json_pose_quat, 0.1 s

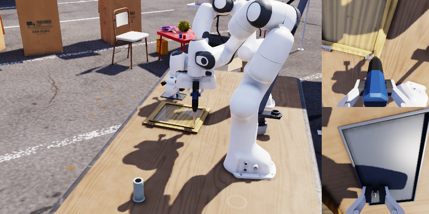R 511 -290 17, 0 0 -100, -27 -96 0, 13. L 322 81 202, 0 -1 -100, -98 -18 0, 32. Camera 34 1705 901, 25 -87 -43, -96 -28 0
{"right": {"position": [0.511, -0.290, 0.017], "rotation": [0.001, -0.991, 0.134, -0.001], "gripper": 0.013}, "left": {"position": [0.322, 0.081, 0.202], "rotation": [0.003, 0.767, -0.641, 0.003], "gripper": 0.032}}

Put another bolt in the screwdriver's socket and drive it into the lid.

{"right": {"position": [0.511, -0.290, 0.016]}, "left": {"position": [0.322, 0.081, 0.204], "rotation": [0.004, 0.767, -0.642, 0.002], "gripper": 0.000}}
